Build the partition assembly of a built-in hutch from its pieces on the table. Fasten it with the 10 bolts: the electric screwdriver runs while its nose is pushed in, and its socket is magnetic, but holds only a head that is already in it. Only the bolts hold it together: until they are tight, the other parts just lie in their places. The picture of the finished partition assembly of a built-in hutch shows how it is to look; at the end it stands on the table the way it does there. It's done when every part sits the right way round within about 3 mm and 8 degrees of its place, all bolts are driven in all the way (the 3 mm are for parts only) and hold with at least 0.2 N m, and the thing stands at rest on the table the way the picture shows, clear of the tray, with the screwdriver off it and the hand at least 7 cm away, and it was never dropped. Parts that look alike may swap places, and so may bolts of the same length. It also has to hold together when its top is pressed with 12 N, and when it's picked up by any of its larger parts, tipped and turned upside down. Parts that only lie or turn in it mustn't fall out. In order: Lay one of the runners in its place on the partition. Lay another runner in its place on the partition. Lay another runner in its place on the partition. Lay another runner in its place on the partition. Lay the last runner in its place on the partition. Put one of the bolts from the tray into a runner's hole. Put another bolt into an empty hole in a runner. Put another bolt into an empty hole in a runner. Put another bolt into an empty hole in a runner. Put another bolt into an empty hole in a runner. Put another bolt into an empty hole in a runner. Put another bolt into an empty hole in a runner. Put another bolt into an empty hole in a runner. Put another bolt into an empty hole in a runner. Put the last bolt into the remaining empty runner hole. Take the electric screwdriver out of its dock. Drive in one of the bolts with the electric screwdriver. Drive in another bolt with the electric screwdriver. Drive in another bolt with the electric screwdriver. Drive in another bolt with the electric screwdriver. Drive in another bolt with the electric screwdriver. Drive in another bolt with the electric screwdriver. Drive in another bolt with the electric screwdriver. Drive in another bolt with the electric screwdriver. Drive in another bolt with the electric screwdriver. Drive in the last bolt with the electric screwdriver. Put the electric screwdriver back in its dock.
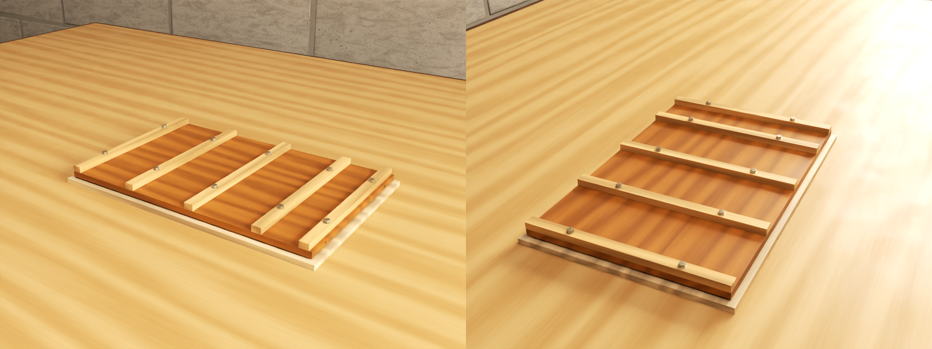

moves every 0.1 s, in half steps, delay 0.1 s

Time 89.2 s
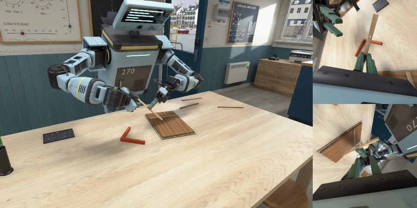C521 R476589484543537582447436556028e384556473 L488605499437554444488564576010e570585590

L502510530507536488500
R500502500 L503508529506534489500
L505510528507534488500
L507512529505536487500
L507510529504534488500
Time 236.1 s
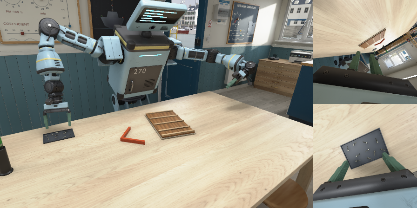C521 R367629482509595470405499468100e352506528 L623591572424557469487440421028e609548641

hold
hold
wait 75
R500500500500500500460
R500500500498498499460
R499502497498496499460
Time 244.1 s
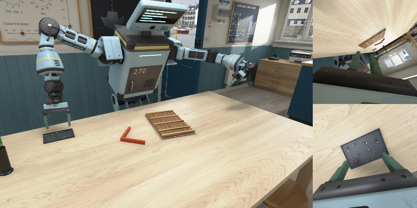C521 R367629482509595470405499468090e352506528 L624591572424557469487440421028e609548641

R500502496496492500460
R502502492490484497461
R502502488488478493500
R501502485486472492500
R502502483484470491500
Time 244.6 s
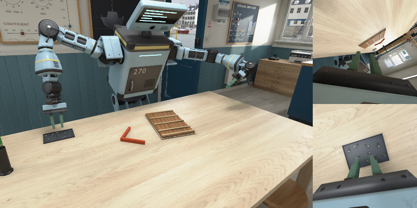C521 R367630480515593466410499457030e351508530 L623591573424557469487440421028e609548641

R502502483483470489500
R502500483483470489500
R502500483485468490500
R503502486486468488500
R503502486487470486500
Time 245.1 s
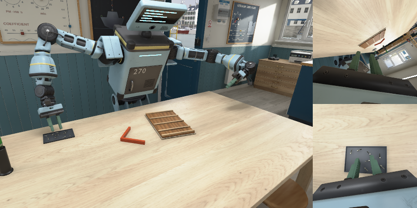C521 R368630475537584460428499430030e350512528 L623591573424557469487440421028e609548641

R503500486488470484500
R503500486488468484500
R502500488491468484500
R502500488491470484500
R502500488491470484500
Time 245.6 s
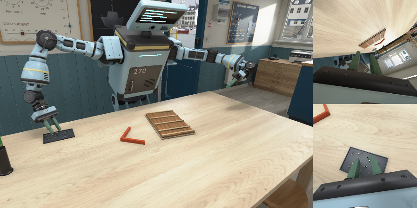C521 R369630472560573466452500412030e350520522 L624591572424557469487440421028e609548641

R502502488493470483500
R503506490494476486500
R501510494497480489500
R500510496499488493500
R501512498499496497500
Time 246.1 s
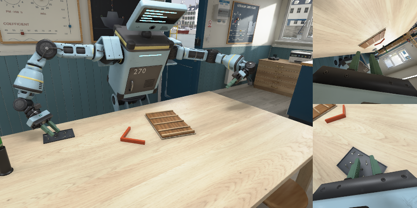C521 R370631469575563478472500404030e351531516 L623591572424557469487440421028e609548641

R503510499
hold
R500502500
hold
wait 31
R500500500500498500483
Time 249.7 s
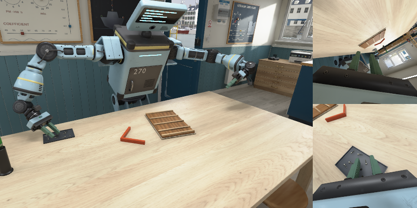C521 R370633469576562479474500403030e351534515 L623591572424557469487440421028e609548641

R500502500
R500506500
R499508502
R499510502
R500510500
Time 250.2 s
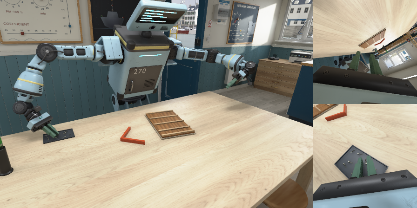C521 R370634469576562480475500403013e351535514 L623591572424557469487440421028e609548641

R500508500
R500506500
R500504500
hold
R500502500
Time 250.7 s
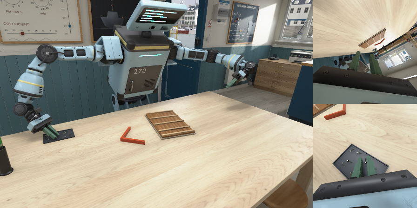C521 R370636469576562480475500403013e351537514 L623591572424557469487440421028e609548641

R500500500500500500487
R500500500
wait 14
R500498500
R500492500
R499480502
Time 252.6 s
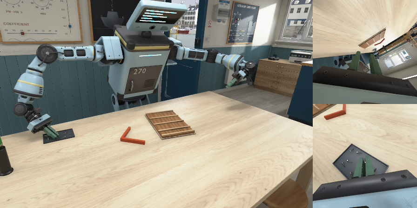C521 R370636469576562480475500403006e352537514 L623591572424557469487440421028e609548641

R501468503498500499500
R514458499495498502500
R533452493490492506500e503446511
R552458487484488509500e511444501
R572472484477484513500e516450491
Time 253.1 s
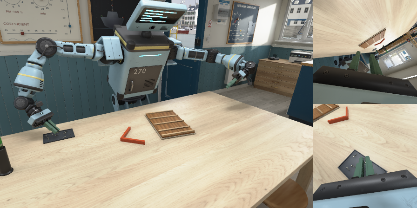C521 R373627469575562479477495403006e351527516 L623591572424557469487440421028e609549641

R585484482475482514500e519458485
R589496487474480515500e522472480
R588500488474480515500e519480481
R585500489475480516500e516486483
R585500489475480516500
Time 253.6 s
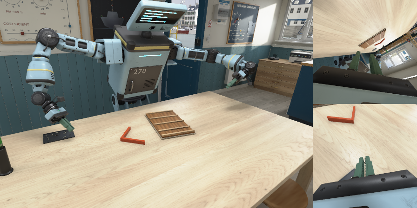C521 R396623465571567476496470405006e356517512 L623591572424557469487440421028e609548641

R584502491475480516500e508500489
R586498492475478516500
R582500494475478516500e509508484
R582500494475478516500
R582502496477478517500
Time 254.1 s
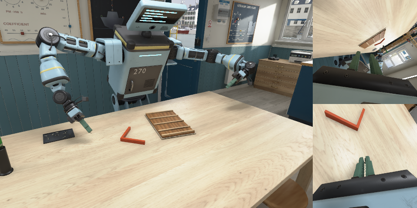C521 R419623463565572474521450416006e359518509 L623591572424557469487440421028e609548641

R585500498477478517500
R584498504477478517500
R576498507480480516500e505544482
R562498504483484514500e499552490
R553500503487486511500e491570500
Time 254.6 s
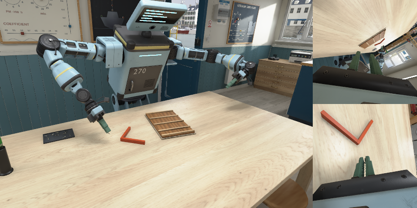C521 R440623463559575471544440433006e360528504 L624591572424557469487440421028e609548641

R547498501488488509500e477610522
R540498501489488508500e473646542
R534498505492488507500e489636542
R527506505493492508500
R536498501491492509500e520582509
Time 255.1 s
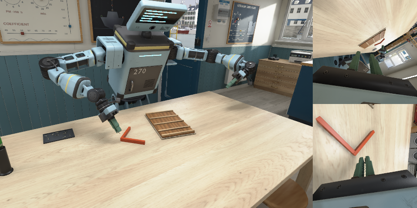C521 R453624464555578470559439447006e356557510 L623591572424557469487440421028e609548641

R537502504491490509500e527578505
R552500510487484511500
R571500516483478516500
R583498515481476519500
R583498515482476520500
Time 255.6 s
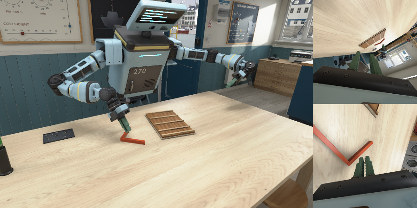C521 R465624466551580468569440460006e366579509 L623591572424557469487440421028e609548641

R580498516482476520500
R580500516481474519500
R582500517482474520500
R584500518484476521500
R584498520484476521500
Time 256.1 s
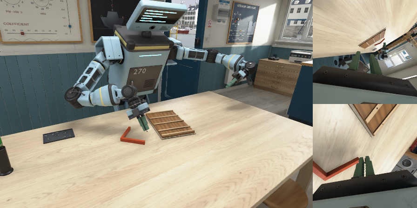C521 R487623470544583465586450489006e391594501 L623591572424558469487440421028e609548641

R582496524485474519500
R579498527485474519500e596510486
R578500528484474521500
R581500530486474522500
R582498528487474520500e594470478
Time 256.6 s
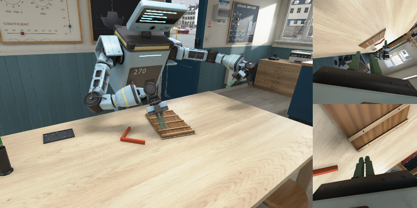C521 R512623478535585462593471520006e419597496 L623591572424557469487440421028e609549641

R581500530487472520500e591448470
R578500528489472521500
R576504532489474521500e592454493
R572512534490476519500
R555518525492482514500
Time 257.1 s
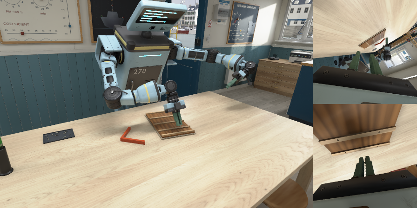C521 R534624486527587459589494546006e445586491 L623591572424557469487440421028e609548641

R536524517497488510500
R518524509497494505500
R507524504
R502516501e501496498
R499508502
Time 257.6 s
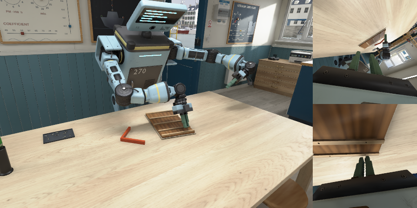C521 R543629490524587457584504554006e455584495 L623591572424557469487440421028e609548641

R500502500
hold
hold
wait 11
R500502500
R501506503
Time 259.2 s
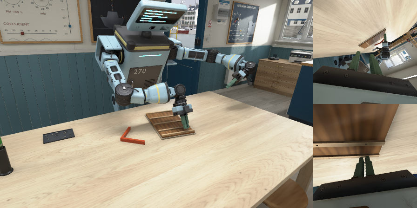C521 R543631490524587457584503554006e455584494 L623591572424557469487440421028e609548641

R501508503
R502508501
R500506500
hold
hold
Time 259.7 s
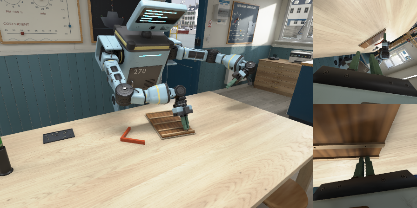C521 R543632490524587457584503554006e456584495 L623591572424557469487440421028e609548641

R498502499
hold
R501500498
hold
R502500501
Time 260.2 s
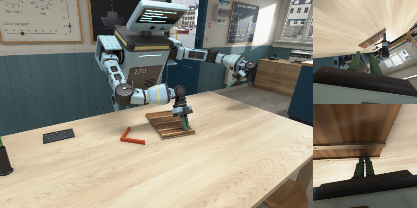C521 R543632490524587457584503554006e455584495 L623591572424557469487440421028e609548641

R501500503
R501500503
hold
R499500502
R497500501
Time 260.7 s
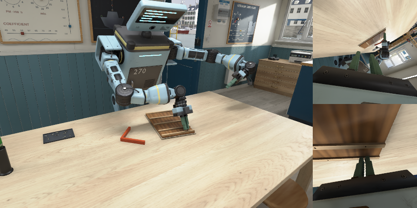C521 R543632490524587457584504554006e456584495 L623591572424557469487440421028e609548641

R498500499
R499502497
R501502498
hold
R500502500
hold
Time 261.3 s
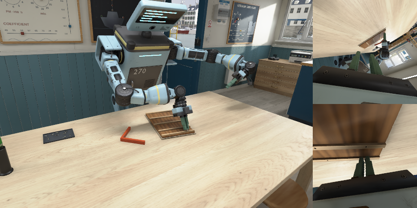C521 R543633490524587457584503554006e455584495 L623591572424557469487440421028e609548641

R498502499
R500502500
R500504500
hold
hold
